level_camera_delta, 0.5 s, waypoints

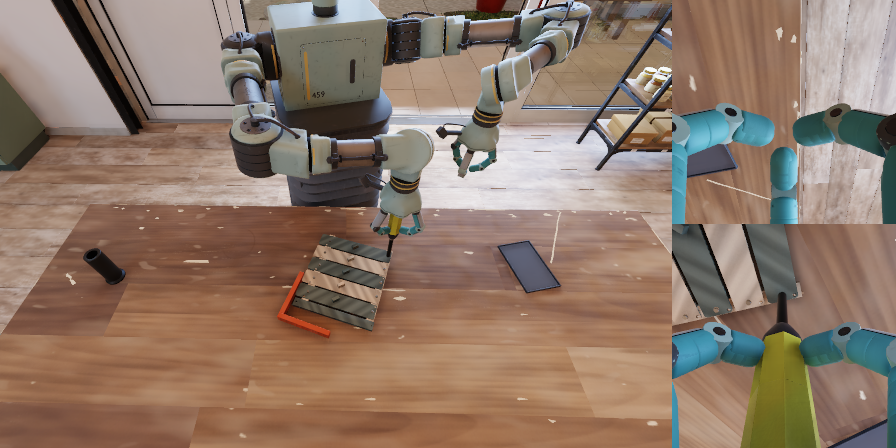R 137 614 480, 1 100 0, 88 -1 47, 25, tips 0 -22 132, 18 9 132, -17 10 132. L 337 572 641, 0 100 -1, -45 0 89, 15, tips 0 15 133, 14 -8 133, -14 -8 133. Base. Camera 748, -1 78 63, 100 1 0

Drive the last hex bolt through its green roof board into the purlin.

R499517500500499501485t500514492i480490486m518490486 L500500499500500499499t500500500i500500500m500500500 B500500500
